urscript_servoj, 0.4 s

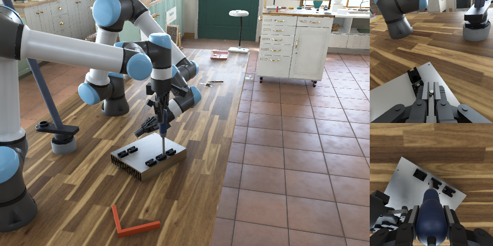R joints 30 10 96 105 90 29, 466 -36 233, 0 -2 -100, 0 -100 2, 34. L joints 14 21 112 81 44 17, 349 31 111, -69 -58 -43, -54 81 -21, 6. Camera 802 -1122 781, -20 87 -46, 97 22 0
servoj([0.5165, 0.1665, 1.6810, 1.8291, 1.5739, 0.5141]) # right
rq_move(154) # right
servoj([0.2442, 0.3716, 1.9464, 1.4194, 0.7637, 0.2925]) # left
rq_move(236) # left

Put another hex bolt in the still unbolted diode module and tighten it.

servoj([0.5161, 0.1667, 1.6906, 1.8422, 1.5735, 0.5143]) # right
rq_move(183) # right
servoj([0.3532, 0.4685, 1.8946, 1.3994, 0.6110, 0.5077]) # left
rq_move(235) # left
